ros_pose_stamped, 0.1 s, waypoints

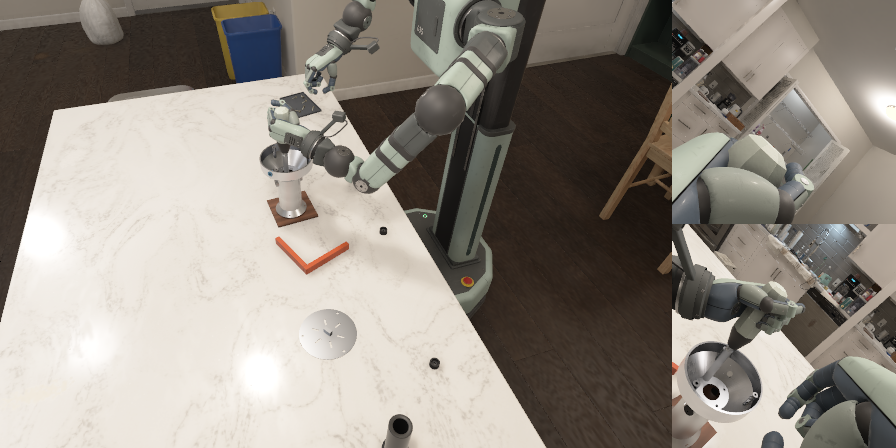R 440 74 1044, 15 19 -97, 96 21 19, 6, tips 14 26 90, 15 53 92, 6 37 62, -9 34 55. L 560 135 1068, 6 -97 23, -98 -10 -17, 0, tips 31 -51 88, 17 -31 65, 4 -27 62, -8 -24 58. Base. Camera 701 1076 1613, -21 -68 -70, -96 29 -1
right_pose: {position: {x: 0.4398, y: 0.0740, z: 1.0438}, orientation: {x: 0.615, y: 0.779, z: 0.123, w: 0.001}}
right_gripper: {position: 0.0061}
right_thumb: {thumb_x: 0.0143, thumb_y: 0.0262, thumb_z: 0.0903}
right_index: {index_x: 0.0147, index_y: 0.0532, index_z: 0.0916}
right_middle: {middle_x: 0.0056, middle_y: 0.0367, middle_z: 0.0622}
right_ring: {ring_x: -0.0085, ring_y: 0.0339, ring_z: 0.0551}
left_pose: {position: {x: 0.5602, y: 0.1353, z: 1.0683}, orientation: {x: 0.413, y: -0.465, z: 0.616, w: 0.483}}
left_gripper: {position: 0.0000}
left_thumb: {thumb_x: 0.0310, thumb_y: -0.0506, thumb_z: 0.0879}
left_index: {index_x: 0.0165, index_y: -0.0306, index_z: 0.0648}
left_middle: {middle_x: 0.0045, middle_y: -0.0274, middle_z: 0.0617}
left_ring: {ring_x: -0.0078, ring_y: -0.0239, ring_z: 0.0580}
base: {forward: 0.0000, left: 0.0000, turn_left: 0.000}

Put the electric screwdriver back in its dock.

right_pose: {position: {x: 0.4402, y: 0.0737, z: 1.0435}, orientation: {x: 0.617, y: 0.778, z: 0.121, w: 0.001}}
right_gripper: {position: 0.0071}
right_thumb: {thumb_x: 0.0143, thumb_y: 0.0264, thumb_z: 0.0903}
right_index: {index_x: 0.0144, index_y: 0.0539, index_z: 0.0917}
right_middle: {middle_x: 0.0055, middle_y: 0.0368, middle_z: 0.0624}
right_ring: {ring_x: -0.0086, ring_y: 0.0339, ring_z: 0.0542}
left_pose: {position: {x: 0.5607, y: 0.1357, z: 1.0622}, orientation: {x: 0.412, y: -0.462, z: 0.618, w: 0.485}}
left_thumb: {thumb_x: 0.0278, thumb_y: -0.0617, thumb_z: 0.0816}
left_index: {index_x: 0.0166, index_y: -0.0365, index_z: 0.0428}
left_middle: {middle_x: 0.0056, middle_y: -0.0357, middle_z: 0.0428}
left_ring: {ring_x: -0.0086, ring_y: -0.0361, ring_z: 0.0401}
base: {forward: 0.0001, left: -0.0006, turn_left: 0.000}
